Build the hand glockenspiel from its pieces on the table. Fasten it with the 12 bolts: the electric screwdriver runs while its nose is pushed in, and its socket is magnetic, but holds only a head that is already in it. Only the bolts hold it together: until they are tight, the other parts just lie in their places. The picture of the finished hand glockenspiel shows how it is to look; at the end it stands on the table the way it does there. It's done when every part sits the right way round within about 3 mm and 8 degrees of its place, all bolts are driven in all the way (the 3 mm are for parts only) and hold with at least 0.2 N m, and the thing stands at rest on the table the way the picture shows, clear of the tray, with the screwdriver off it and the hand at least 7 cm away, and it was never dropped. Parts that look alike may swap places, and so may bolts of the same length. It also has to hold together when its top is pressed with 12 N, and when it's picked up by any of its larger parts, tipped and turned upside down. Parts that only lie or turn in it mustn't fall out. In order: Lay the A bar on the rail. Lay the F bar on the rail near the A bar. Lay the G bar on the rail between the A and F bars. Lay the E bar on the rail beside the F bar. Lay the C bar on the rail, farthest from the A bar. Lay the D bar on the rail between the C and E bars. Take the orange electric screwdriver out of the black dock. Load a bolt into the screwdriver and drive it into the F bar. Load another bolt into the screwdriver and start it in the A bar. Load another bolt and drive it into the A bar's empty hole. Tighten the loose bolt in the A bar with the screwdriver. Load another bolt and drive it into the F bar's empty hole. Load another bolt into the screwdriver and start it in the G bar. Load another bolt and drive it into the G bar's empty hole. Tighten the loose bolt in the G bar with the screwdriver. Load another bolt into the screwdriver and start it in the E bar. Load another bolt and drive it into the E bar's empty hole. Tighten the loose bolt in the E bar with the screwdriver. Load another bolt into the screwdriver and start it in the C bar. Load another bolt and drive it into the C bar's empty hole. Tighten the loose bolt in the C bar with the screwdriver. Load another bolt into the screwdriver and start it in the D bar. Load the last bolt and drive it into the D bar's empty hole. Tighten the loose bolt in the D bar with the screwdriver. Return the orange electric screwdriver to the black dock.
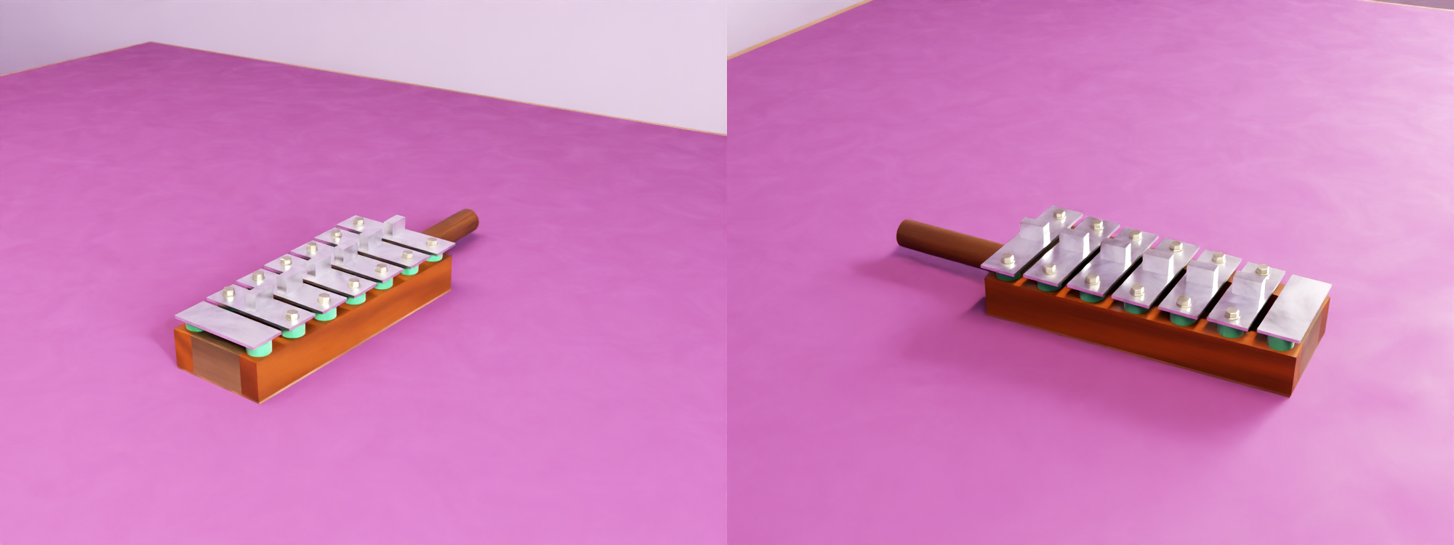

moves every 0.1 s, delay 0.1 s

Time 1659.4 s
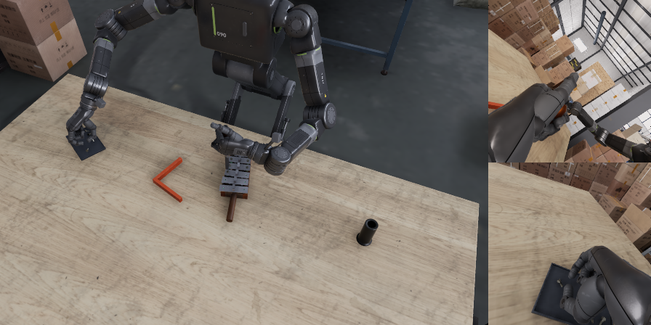C551 R359769489511596473413496451003t517534606i518561608m507544574r490540566l479539559e376715593 L483717467448480583583510554000t568406579i522468570m505470561r488472558l471450572e572745503

R501505496497516496500
R501507496498513497500
R501508498499509498500
R502508499499505499500
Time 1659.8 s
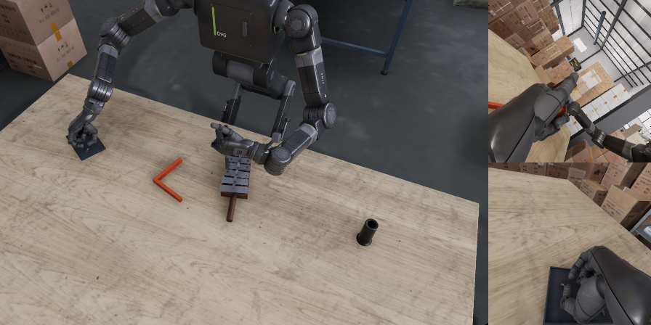C551 R359772487510594468404500471003t517534606i518561608m507544574r490540566l479539559e379720589 L483717467448480583583510554000t568406579i522468570m505470561r488472558l471450572e572745503

R502506500
hold
R500500501
hold
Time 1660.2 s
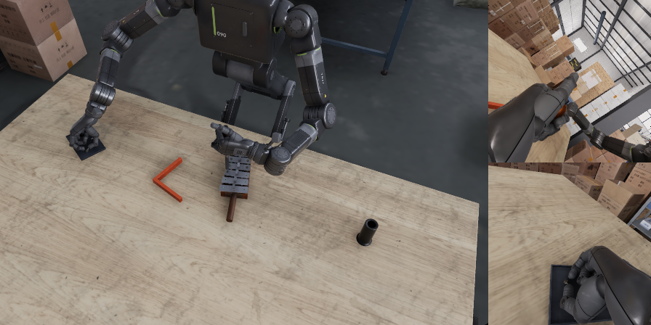C551 R359774487509594467404500474003t517534606i518561608m507544574r490540566l479539559e380721589 L483717467448480583583510554000t568406579i522468570m505470561r488472558l471450572e572745503

hold
R501499500
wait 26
R501500500
R501502500
R501504501
R500504501
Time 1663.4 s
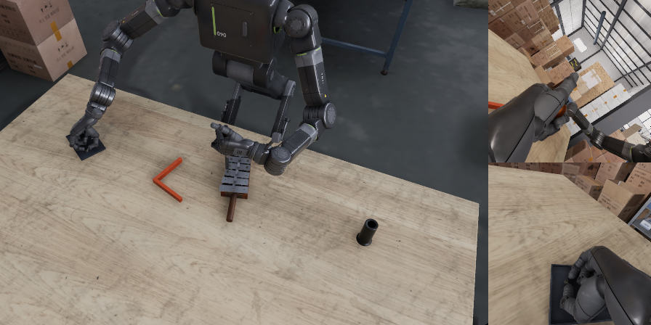C551 R360775487509594467404500474003t517534606i518561608m507544574r490540566l479539559e380721589 L483717467448480583583510554000t568406579i522468570m505470561r488472558l471450572e572745503

R500502500
R500500500
hold
Rt500502500i500497500
Rt500504500i501495500
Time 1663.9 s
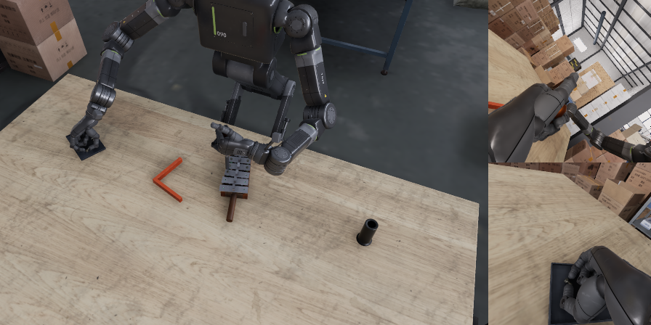C551 R359776487509594467404500474003t517534606i518560608m507544574r490540566l479539559e380722589 L483717467448480583583510554000t568406579i522468570m505470561r488472558l471450572e572745503

R501500500
Rt500503500i501495500
Ri500495500
hold
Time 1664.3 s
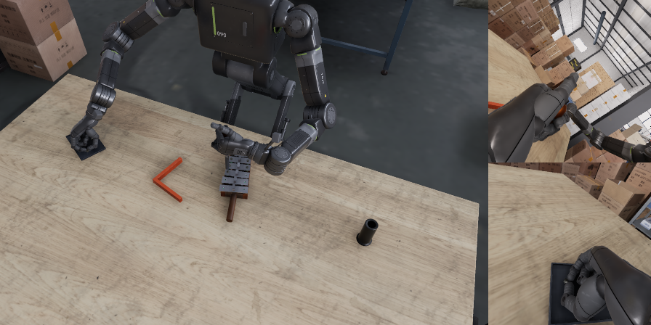C551 R359776487509594467404500474000t518538606i519553608m507544575r490540566l479539559e380722589 L483717467448480583583510554000t568406579i522468570m505470561r488472558l471450572e572745503

Rt500502501
Rt500500499i500499499m500500499
Rt501502498i501497498m500500497r500500498l500500498
R501499500r500500497
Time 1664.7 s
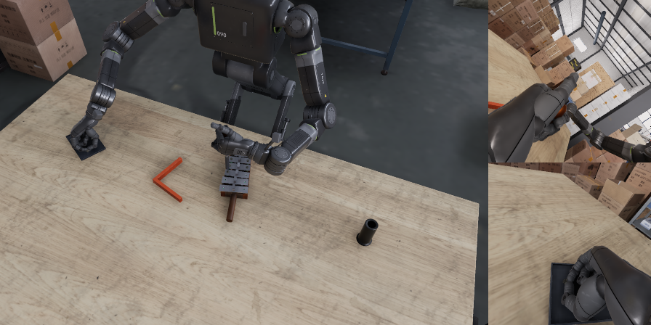C551 R359776487509594467404500474000t518538606i519552608m507544573r490540565l479539559e380722589 L483717467448480583583510554000t568406579i522468570m505470561r488472558l471450572e572745503

R501497500t500503499i501496498m500500497l501500497
R501493500m500500497r500500497e498495500
R501491500m500500497r500500497l501501498
R501492501m500500497l500500498
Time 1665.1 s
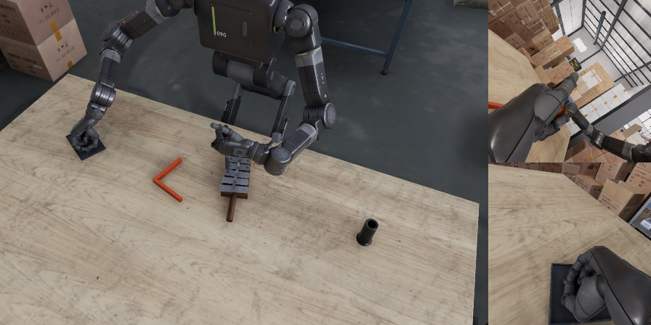C551 R360775487509594467404500474000t518538606i520552608m507544569r490540562l479539556e380720589 L483717467448480583583510554000t568406579i522468570m505470561r488472558l471450572e572744503

R501495501m500500497r500500497l500500498
R500496501m500500497r500501497l500500498
Rm500500497l500501498
hold
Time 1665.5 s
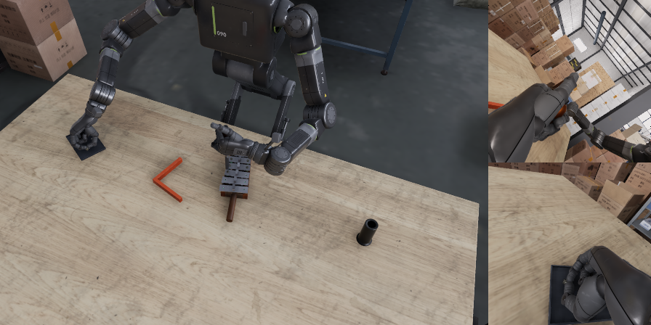C551 R360774487509594467404500474000t518538606i520552608m507544565r490541558l479540553e379720589 L483717467448480583583510554000t568406579i522468570m505470561r488472558l471450572e572744503

Rr500501499l500501499
hold
Rr499501499
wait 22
L501498501
R502495500 L502493503
R504491499499499499500 L503487506499502500500
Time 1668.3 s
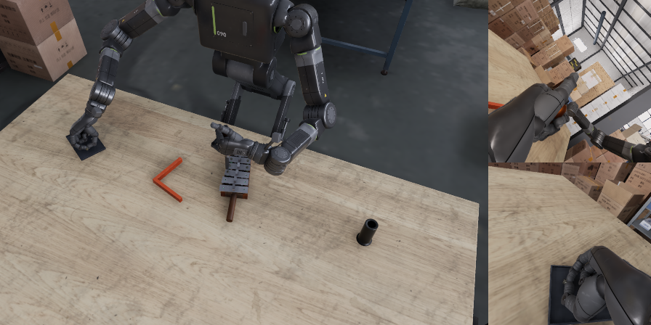C551 R360773487509594467404500474000t518538606i520552608m507544565r490542557l479541552e379720589 L483716468448480583584510554000t568406579i522468570m505470561r488472558l471450572e572744503

R509485498497497497500 L505474510499504500500
R515481497495495494500 L506463514500506500500
R523480495493493491500 L509457519500506499500
R530480493491491488500 L512458524499507499500
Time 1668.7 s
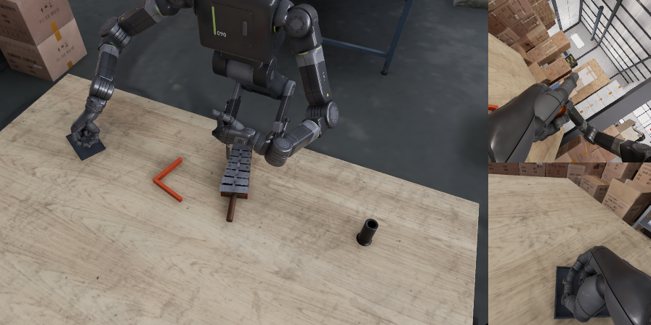C551 R366767485519590462406506467000t518538606i520552608m507544565r490542557l479541552e378718592 L486704473454480587587509548000t568406579i522468570m505470561r488472558l471450572e575742501

R534481491490489487500t501503499 L514465527499507500500
R535481490489489487500e497493507 L514472528500507500500
R536483489489489486500 L511482524500505500500
R537483490489489486500 L508490517499503500500
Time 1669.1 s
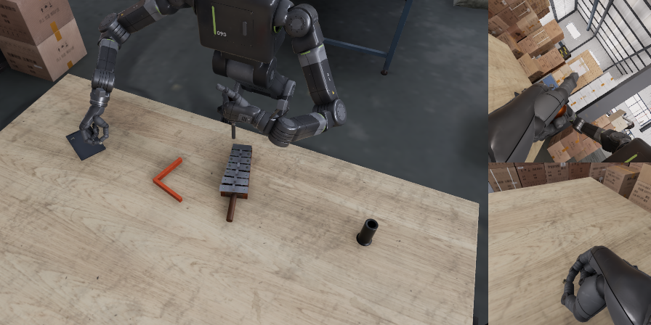C551 R381759481541579454414516452000t518538606i520552608m507544565r490542557l479541552e377715594 L491692484462481590591509540000t568406579i522468570m505470561r488472558l471450572e580739501

R538482490489489486500 L504496509499502500500
R537481490489489486500 L502498503
R536484489489489487500
R536486489489489487500
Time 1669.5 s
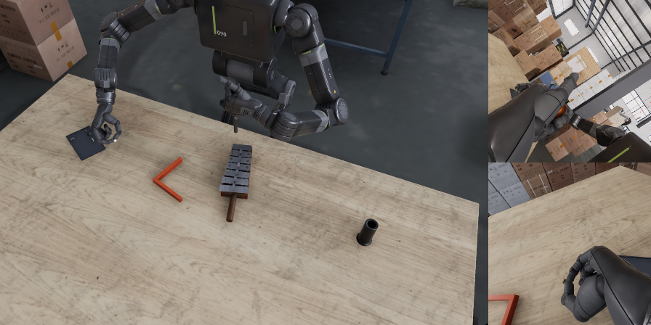C551 R397751476562561451426523436000t518538606i520552608m507544565r490542557l479541552e378716595 L492691486463481591592509539000t568406579i522468570m505470561r488472558l471450572e581739501

R538490489490489486500
R539492490490489486500
R541495490489489486500
R540496489489489487500
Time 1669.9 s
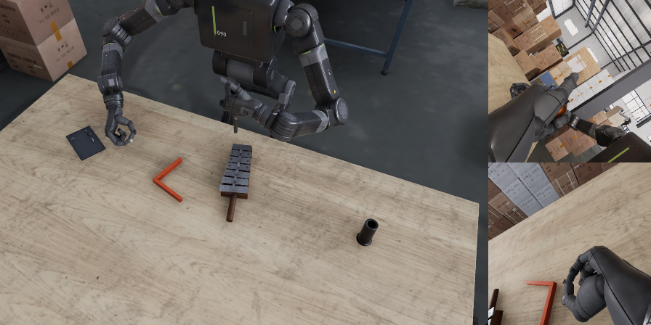C551 R413747472579541454442525423000t518538606i520552608m507544565r490542557l479541552e380721592 L492691486463481591592509539000t568406579i522468570m505470561r488472558l471450572e581739501

R540497489489489487500
R540496488489489487500
R541496488490489486500
R541494487490489486500
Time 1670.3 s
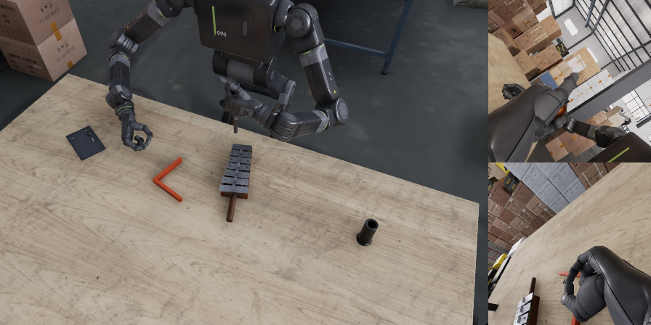C551 R430745467591518463460522411000t518539606i520552608m507544565r490542557l479541552e387730585 L492691486463481591592509539000t568406579i522468570m505470561r488472558l471450572e581739501

R541495487489490487500
R541497487489490487500 L501499501500500500500
R540497487489489487500
R539494486489489487500
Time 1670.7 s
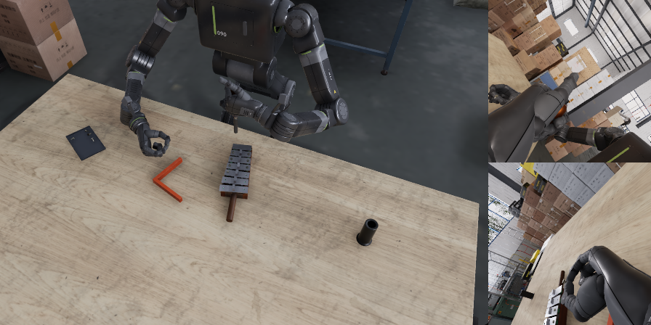C551 R447743462597496476477514404000t518539606i520552608m507544565r490542557l479541552e404743576 L492691486463481591592509539000t568406579i522468570m505470561r488472558l471450572e581739502

R539494487490490487500
R536494488491492489500
R527496492494494492500e523506480
R517497495496496495500
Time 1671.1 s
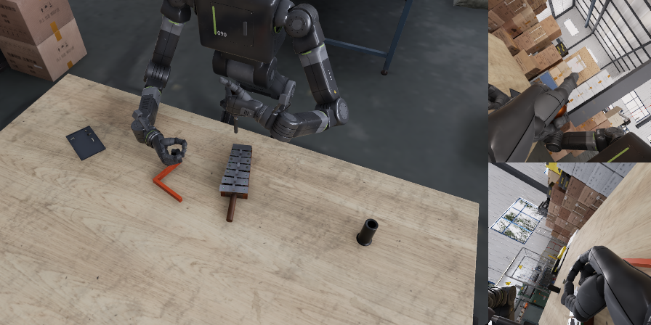C551 R461740458597479490490505401000t518539606i520552608m507544565r490542557l479541552e419749565 L492691486463481591592509539000t568406579i522468570m505470561r488472558l471450572e581739502

R508499499
R502499500499499499500
hold
hold
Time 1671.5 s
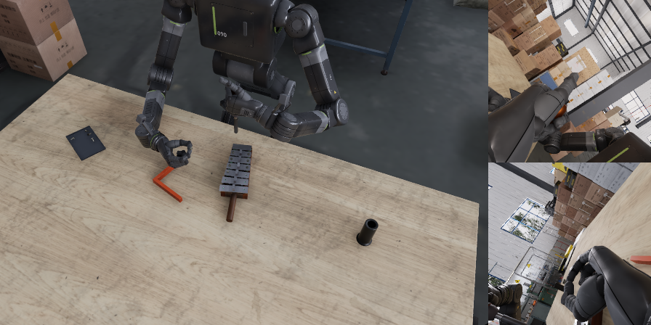C551 R463740457597476492493503400000t518539606i520552608m507544565r490542557l479541552e421749563 L492691486463481591592509539000t568406579i522468570m505470561r488472558l471450572e581739501

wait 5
Rt500503499
hold
hold
hold
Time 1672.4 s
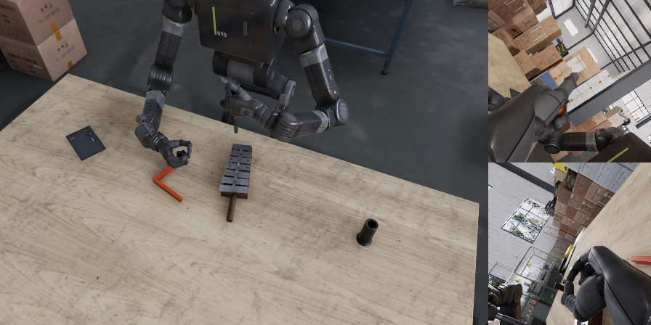C551 R463740457597476492493503400000t518539606i520552608m507544565r490542557l479541552e420749563 L492691486463481591592509539000t568406579i522468570m505470561r488472558l471450572e581739501

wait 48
L497498500
L493496497499502500500
L484495492499505500500
L472494487499508501500
L460494483499511501500
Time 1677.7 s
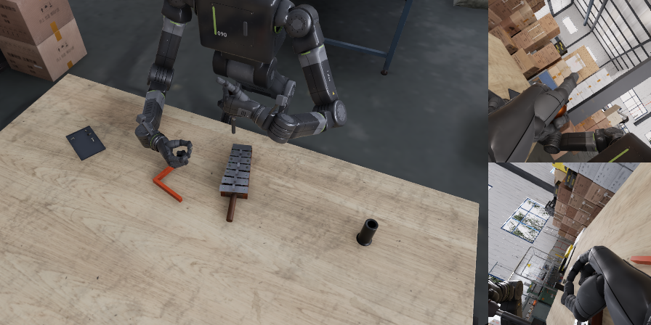C551 R463740457597476492493503400000t518539606i520552608m507544565r490542557l479541552e420749563 L487690483469481593594510533000t568406579i522468570m505470561r488472558l471450572e573739495

R499499501 L452496479499514501500
L452499479499514501500
L456501483499512501500
L465503488499510501500
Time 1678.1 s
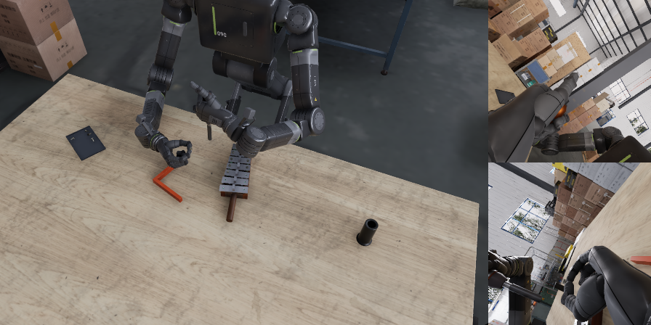C551 R463740457597476492493503400000t518539606i520552608m507544565r490542557l479541552e420749563 L468690474488480597598512514000t568406579i522468570m505470561r488472558l471450572e549732483

L478505493499506501500
L489506497499503501500
L497505499
L500503500
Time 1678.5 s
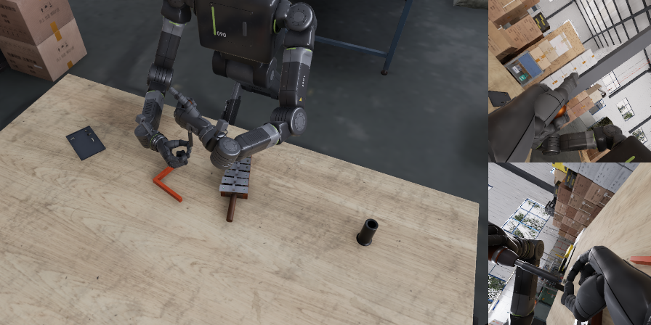C551 R463740457597476492493503400000t518539606i520552608m507544565r490542557l479541552e420749563 L462692472495481598599513508000t568406579i522468570m505470561r488472558l471450572e540729481

hold
hold
hold
hold
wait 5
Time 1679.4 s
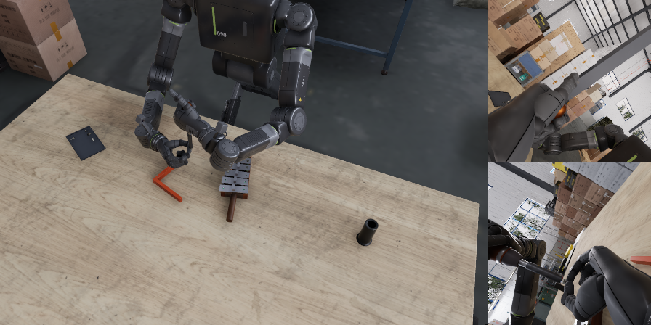C551 R463740457597476492493503400000t518539606i520552608m507544565r490542557l479541552e420749563 L462693472495481598599513508000t568406579i522468570m505470561r488472558l471450572e540729481

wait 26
R501498501
R501497500499500500500
R500497500498499500500
R500497500
hold
R500498501
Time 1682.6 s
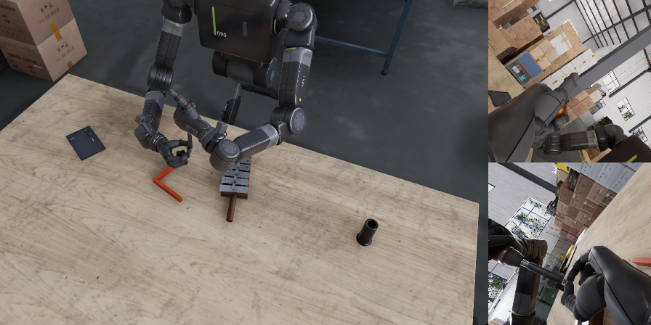C551 R463740457597476493494501400000t518539606i520552608m507544565r490542557l479541552e421749562 L462693472495481598599513508000t568406579i522468570m505470561r488472558l471450572e540729481

R500497501499501500500
R500498501499504500500
R501498502500508500500
R501498502500510500500
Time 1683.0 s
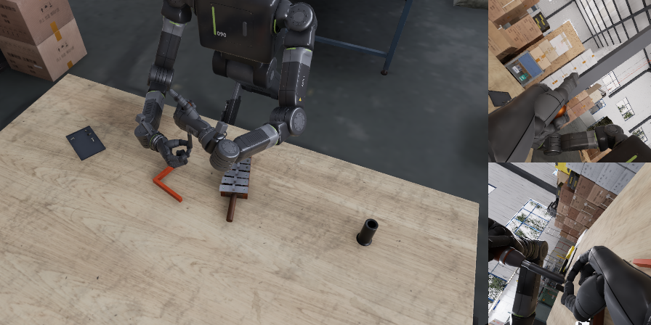C551 R463739457596476488488501401000t518539606i520552608m507544565r490542557l479541552e422750565 L462693472495481598599513508000t568406579i522468570m505470561r488472558l471450572e540729481

R500498502499508500500
R500498501500499499500
R499498500500490499500 L501499501500500500500
R499498499500485500500
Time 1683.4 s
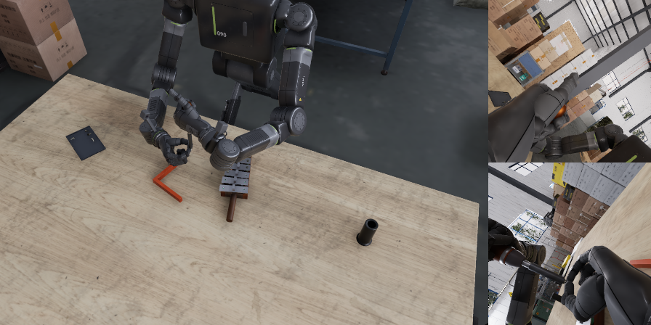C551 R463739457596475486485501401000t518539606i520552608m507544565r490542557l479541552e422750565 L462693472495481598599513508000t568406579i522468570m505470561r488472558l471450572e540729481

R500498499501485501500
R500498500501487500500
R500499500500492500500
R501499501499502500500t500503498
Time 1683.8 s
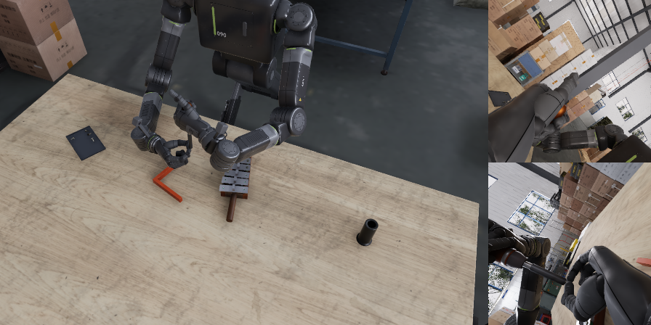C551 R463739457597475504505502400000t518538606i520552608m507544565r490542557l479541552e419746557 L462693472495481598599514508000t568406579i522468570m505470561r488472558l471450572e540729481

R501499502500510501500
R501499503500513500500 L500498502
R500499503499511500500
R500499502499504500500
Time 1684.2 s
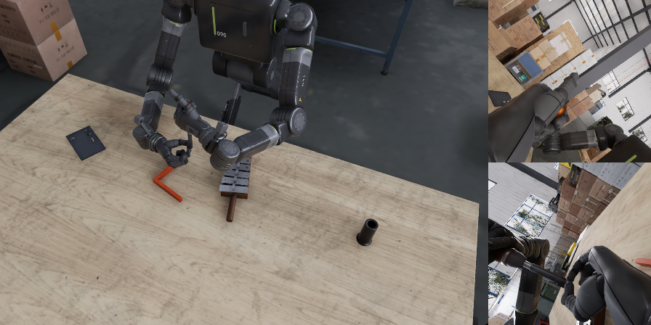C551 R463738457597476493493501400000t518538606i520552608m507544565r490542557l479541552e422749564 L462693472495481598599513508000t568406579i522468570m505470561r488472558l471450572e540729481

R500499501500498500500
R500500500
R500502500
R500502501
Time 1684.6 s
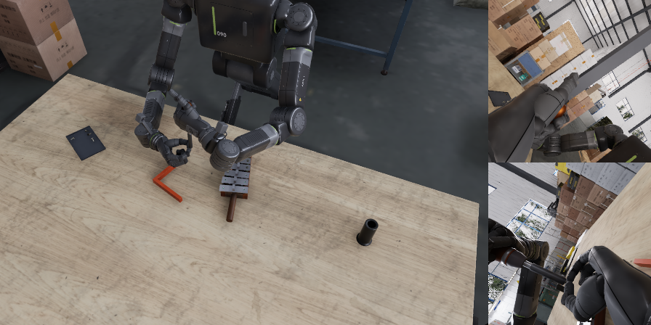C551 R463739457597476493493501400000t518538606i520552608m507544565r490542557l479541552e422749563 L462693472495480598599513508000t568406579i522468570m505470561r488472558l471450572e540729481

R500503501
R500504501
R500504501
R500504501i500496498
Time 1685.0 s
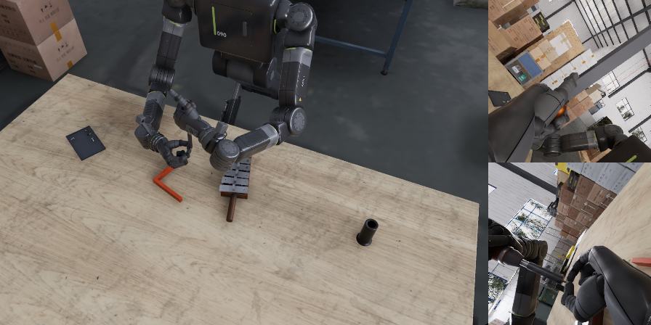C551 R463741457597476493493501400000t518538606i520551608m507544565r490542557l479541552e422749563 L462693472495480598599514508000t568406579i522468570m505470561r488472558l471450572e540729481

R499503501e498499499
Rt500503499
R500500501
hold
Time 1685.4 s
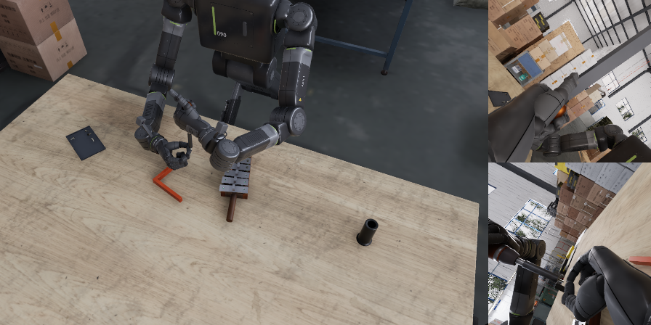C551 R462742457597476493493501400000t518539606i519550607m507544565r490542557l479541552e422749563 L462693472495480598599513508000t568406579i522468570m505470561r488472558l471450572e540729481

hold
Rt501503499
hold
hold
Rt500503498
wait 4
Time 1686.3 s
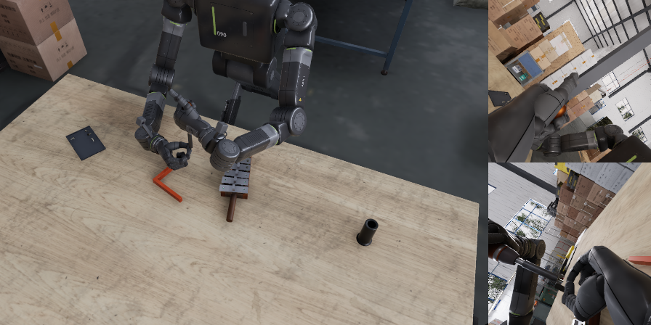C551 R463742457597476493493501400000t518540606i519550607m507544565r490542557l479541552e422749563 L462693472495480598599513508000t568406579i522468570m505470561r488472558l471450572e540729481

hold
hold
hold
hold
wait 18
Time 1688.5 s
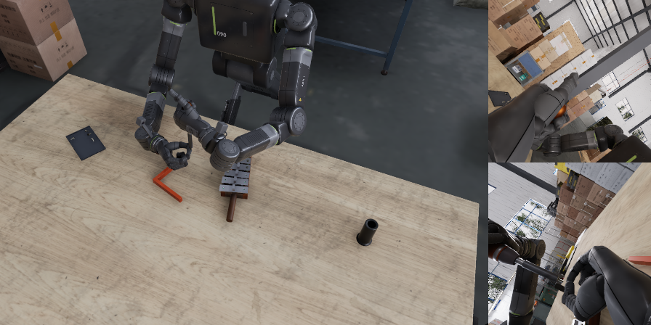C551 R463742457597476493493501400000t518540606i519550607m507544565r490542557l479541552e422749563 L462693472495480598599513508000t568406579i522468570m505470561r488472558l471450572e540729481

hold
hold
hold
hold
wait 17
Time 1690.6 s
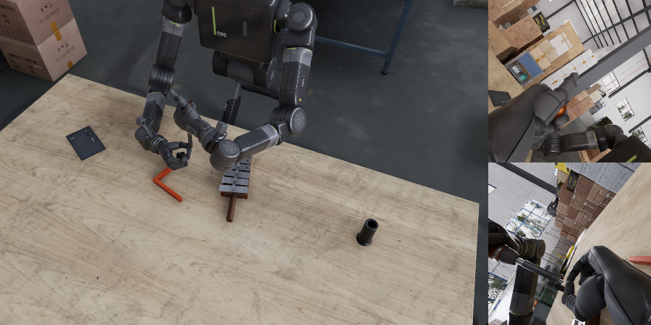C551 R463742457597476493493501400000t518540606i519550607m507544565r490542557l479541552e422749563 L462693472495480598599513508000t568406579i522468570m505470561r488472558l471450572e540729481

hold
hold
hold
hold
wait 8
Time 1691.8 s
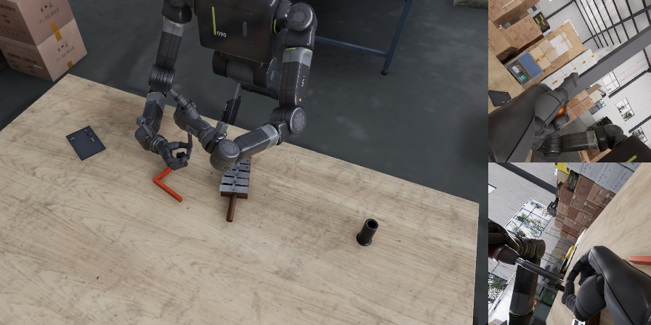C551 R463742457597476493493501400000t518540606i519550607m507544565r490542557l479541552e422749563 L462693472495480598599513508000t568406579i522468570m505470561r488472558l471450572e540729481

hold
hold
hold
hold
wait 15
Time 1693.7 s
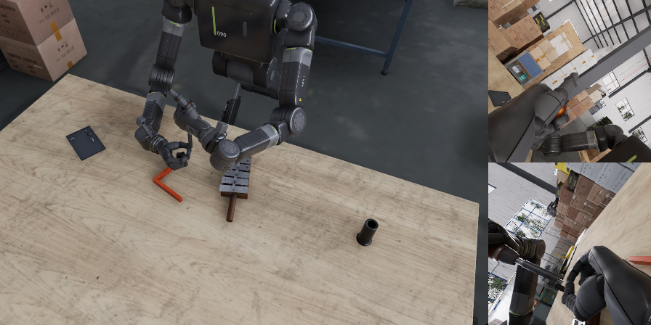C551 R463742457597476493493501400000t518540606i519550607m507544565r490542557l479541552e422749563 L462693472495480598599513508000t568406579i522468570m505470561r488472558l471450572e540729481

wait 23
R500499501 L501498501
R498500501 L503498501
R496502501 L506498500499499500500
R493504503500500502500 L515499498499496500500
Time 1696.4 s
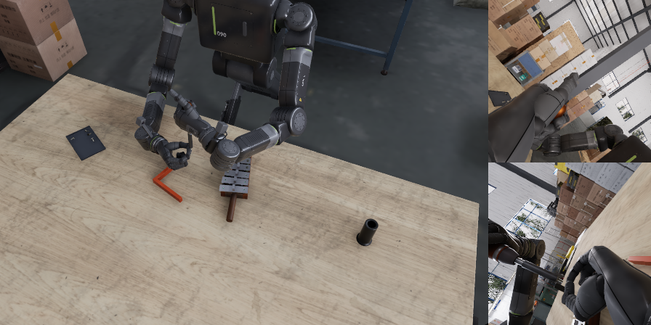C551 R462742457597476493493501400000t518540606i519550607m507544565r490542557l479541552e422749562 L463693472494480598599513508000t568406579i522468570m505470561r488472558l471450572e541729481

R492505507500499504500 L524501496500493499500
R495505511499499509500 L535506495500489499500e541512510
R500505515499498513500 L541511495500486499500
R505503519499498517500 L544518495500484499500
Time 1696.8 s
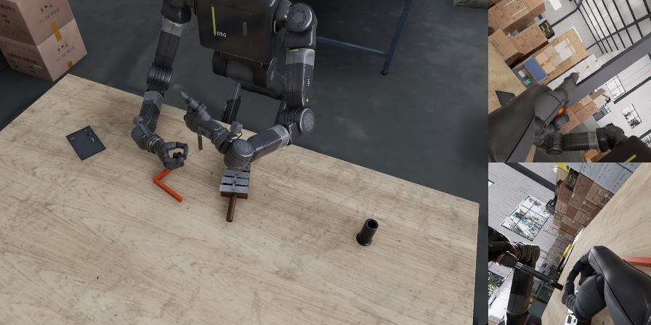C551 R460745460599484494494500400000t518540606i519550607m507544565r490542557l479541552e417748566 L473695470483480597597512520000t568406579i522468570m505470561r488472558l471450572e556734485

R508501522499498519500 L545524495500483499500
R510500523499498520500 L542529495500483499500
R510500523499498520500 L538532495500484499500
R510500522499498520500 L531531495500487499500
